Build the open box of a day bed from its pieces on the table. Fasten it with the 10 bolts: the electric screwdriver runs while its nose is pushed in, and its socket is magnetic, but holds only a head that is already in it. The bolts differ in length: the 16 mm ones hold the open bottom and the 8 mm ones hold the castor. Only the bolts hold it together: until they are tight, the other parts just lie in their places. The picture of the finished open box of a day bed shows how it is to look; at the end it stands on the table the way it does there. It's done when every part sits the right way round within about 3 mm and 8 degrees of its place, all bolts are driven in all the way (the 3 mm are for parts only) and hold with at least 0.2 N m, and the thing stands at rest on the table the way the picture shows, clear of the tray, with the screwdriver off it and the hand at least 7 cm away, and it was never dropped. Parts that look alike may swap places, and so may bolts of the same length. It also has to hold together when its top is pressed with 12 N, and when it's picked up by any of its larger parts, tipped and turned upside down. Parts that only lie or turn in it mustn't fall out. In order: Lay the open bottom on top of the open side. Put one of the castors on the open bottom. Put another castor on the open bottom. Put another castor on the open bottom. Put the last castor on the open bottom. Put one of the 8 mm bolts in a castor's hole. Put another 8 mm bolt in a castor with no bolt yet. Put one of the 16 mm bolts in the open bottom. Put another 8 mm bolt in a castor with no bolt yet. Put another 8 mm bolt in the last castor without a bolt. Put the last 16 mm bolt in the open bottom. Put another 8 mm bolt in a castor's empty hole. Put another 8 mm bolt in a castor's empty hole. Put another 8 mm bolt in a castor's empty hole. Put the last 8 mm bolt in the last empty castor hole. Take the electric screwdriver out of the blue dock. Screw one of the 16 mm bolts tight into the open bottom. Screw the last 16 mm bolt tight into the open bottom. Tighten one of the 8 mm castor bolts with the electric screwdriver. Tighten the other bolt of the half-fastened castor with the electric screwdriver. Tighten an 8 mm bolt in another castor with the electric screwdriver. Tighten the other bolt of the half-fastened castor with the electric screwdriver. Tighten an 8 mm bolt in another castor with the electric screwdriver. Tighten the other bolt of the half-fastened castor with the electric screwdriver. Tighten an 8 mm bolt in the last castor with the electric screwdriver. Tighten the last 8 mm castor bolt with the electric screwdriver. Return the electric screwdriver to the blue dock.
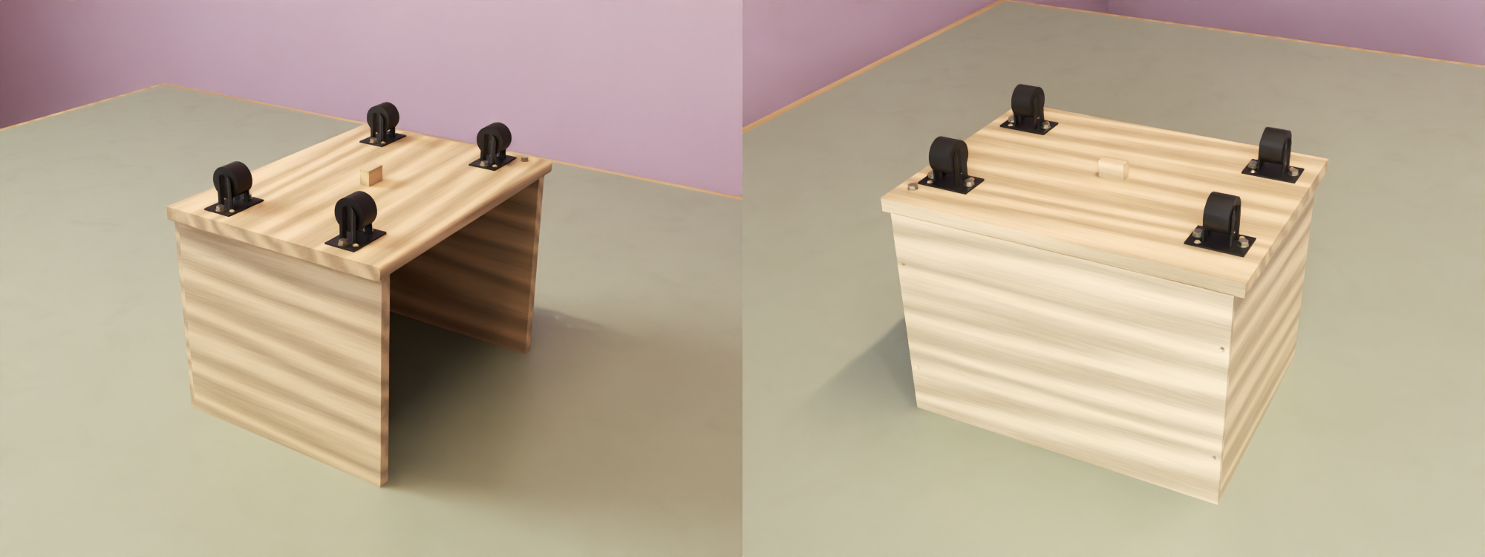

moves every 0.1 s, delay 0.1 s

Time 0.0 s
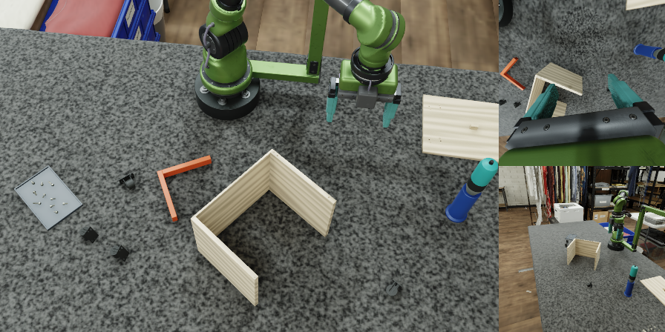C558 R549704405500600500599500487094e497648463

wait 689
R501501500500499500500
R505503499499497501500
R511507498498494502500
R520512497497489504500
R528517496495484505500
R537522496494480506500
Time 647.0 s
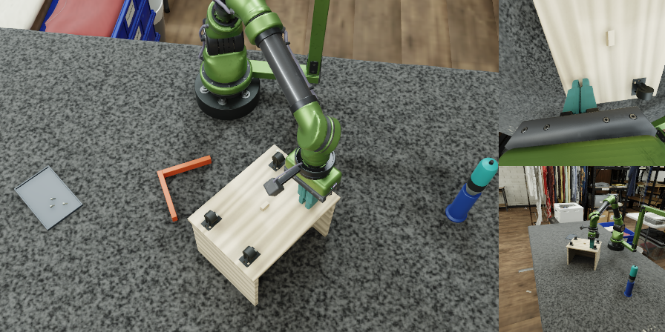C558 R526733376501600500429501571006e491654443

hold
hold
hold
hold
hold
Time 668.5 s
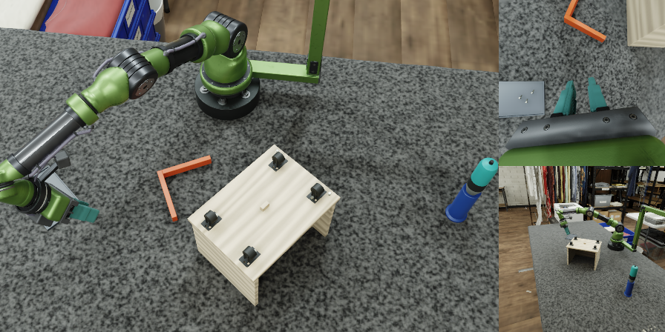C558 R412751381545587520574476437026e443689421

R469519526512528500500
R470519526512527500500e480520507
R472520524511525500500
R476520521510522500500
R483518517507516500500
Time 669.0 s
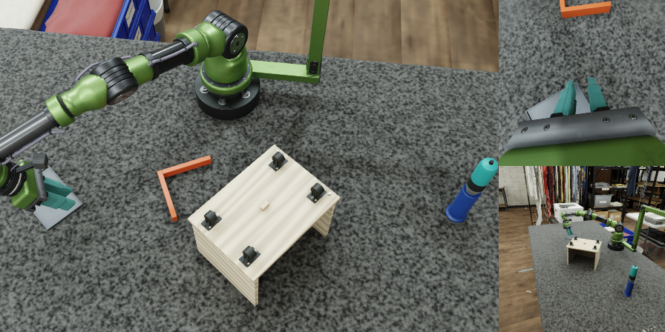C558 R396761394554583514534493406026e431700425

R489515512505510500500
R494512506503506500500
R498508502
R500504500
hold
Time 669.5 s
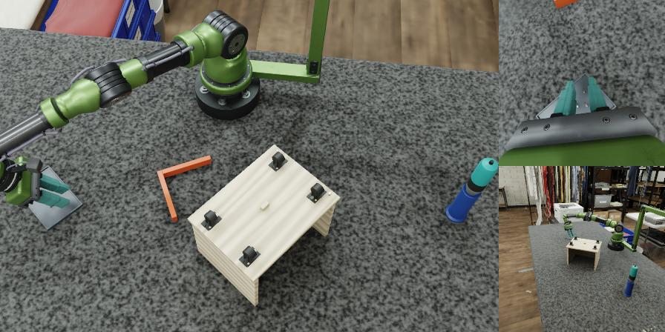C558 R392768398556582511520500402026e427705428

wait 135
R500500500500500500484
R499501500500499500500
R499502500500498500500
R499504501500497500500
R499505501500496500500
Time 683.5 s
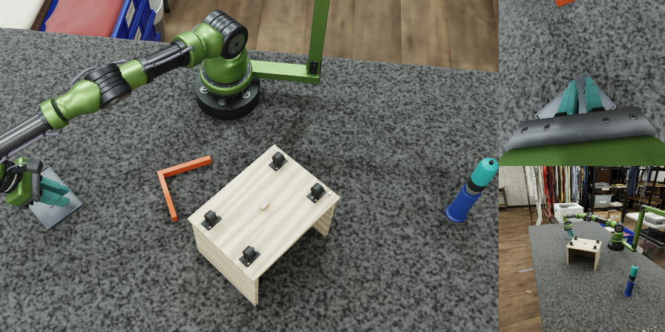C558 R392768398556582512521500402010e426706428

R498506501500495500500
R499506500500496500500
R500506500500497500500
R501506499
R500506500
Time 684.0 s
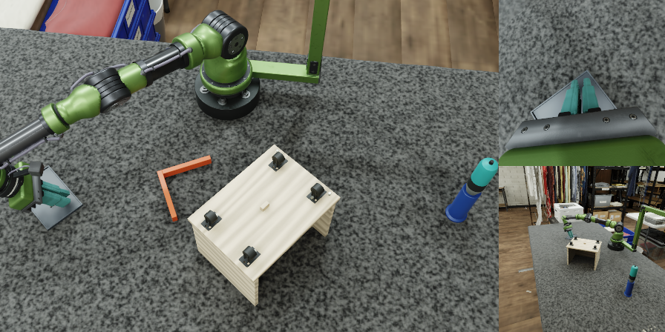C558 R391771399555582516528500404010e425710428

R500505500
R500504500
R500502500
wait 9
R500501500500500500490
hold
hold
hold
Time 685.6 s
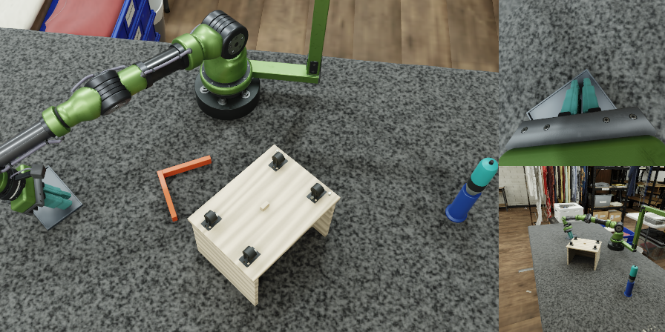C558 R391773398555582516529500404010e425711428

hold
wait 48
R500499500
R500497500
R504491498499496501500
R509486495499492501500
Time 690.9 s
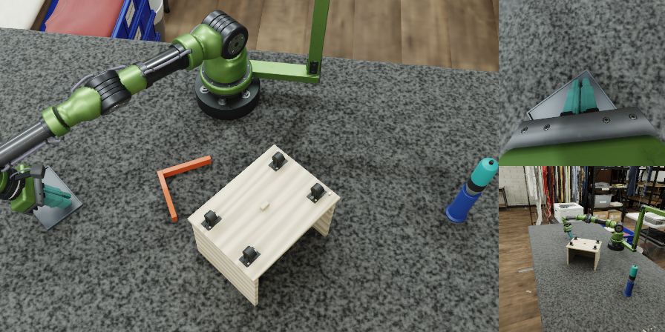C558 R391773398555582516529500404006e425711428

R515480490498486501500
R522476487498481501500
R528475485497475501500
R533476484497471501500
R536476484497470501500
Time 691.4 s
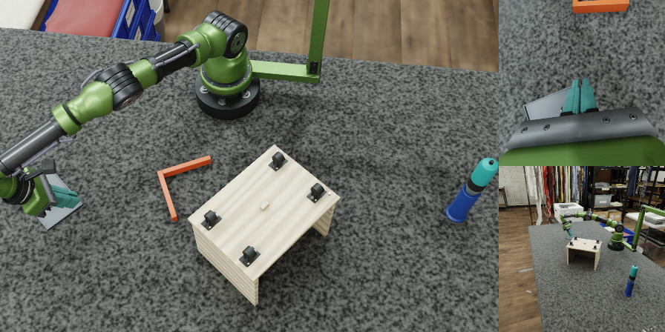C558 R401762393546584528555497417006e436699422

R537477484497470500500
R537478485497469500500
R537478486497469500500
R537479489497470499500e538476499
R536480491498470499500
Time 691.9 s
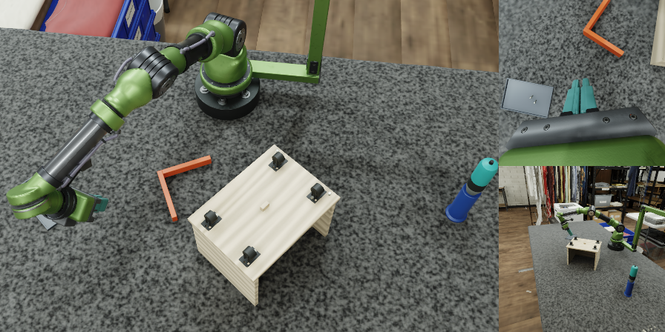C558 R420750385524587543592494461006e455684418

R535480491498470500500
R536480490498470500500
R536480492498469500500
R536480494499469500500
R536481495499470500500
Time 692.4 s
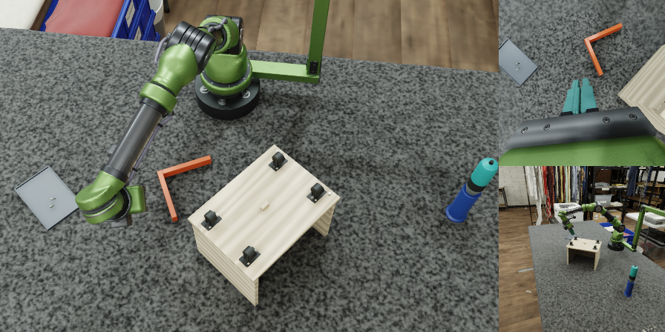C558 R440739380498589546598493517006e474671422

R536483495499470500500
R535483496499470500500
R535483496499470500500
R536483496498470501500
R537484497498470501500
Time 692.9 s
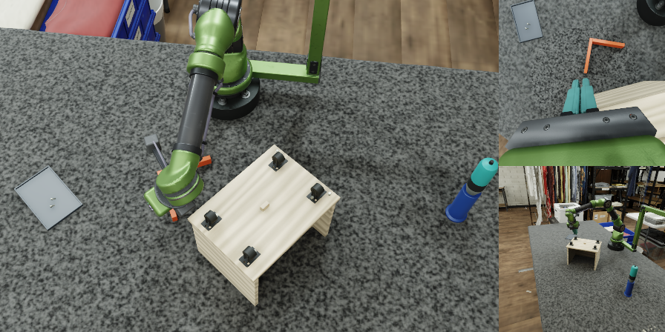C558 R459729377474590536573494568006e486661432

R536485499499469501500
R535487500499469502500
R536491501499470502500
R537495502499470502500
R538498503499470502500
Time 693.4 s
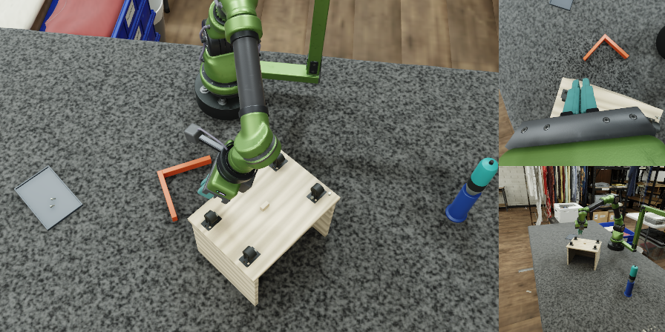C558 R479722377457589513524498597006e492654444

R539501505498470503500
R539503507498470503500
R539504508498470503500
R538504509498470504500
R538504511498471504500
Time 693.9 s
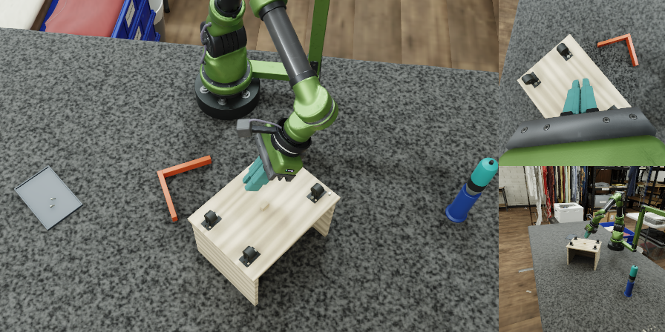C558 R500723380453586483468501595006e494649456

R534506511498475504500
R527510510498479503500
R518513507499485502500
R510515504500492501500
R504514502500497500500
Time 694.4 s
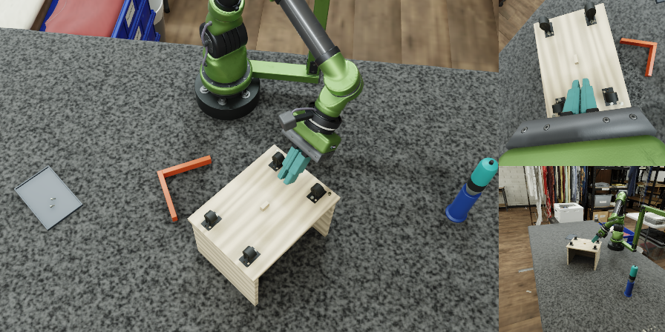C558 R516727385459582461431501573006e494647462

R502511501500499500500
R501506500
R500503500
R499501500
R499501500500500500500
